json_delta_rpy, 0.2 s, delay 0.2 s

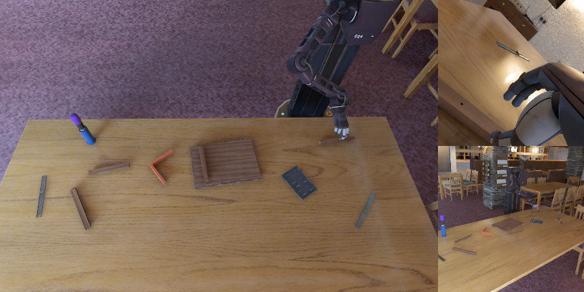R 501 -103 51, 29 3 -96, 95 13 29, 40, tips 13 13 104, 20 65 105, 5 66 105, -8 33 56, -18 33 50. Base. Camera 1259 -749 1180, -52 2 -85, 2 100 2

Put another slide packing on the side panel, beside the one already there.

{"arm": {"position": {"x": 0.6, "y": -0.5, "z": -6.6}}}
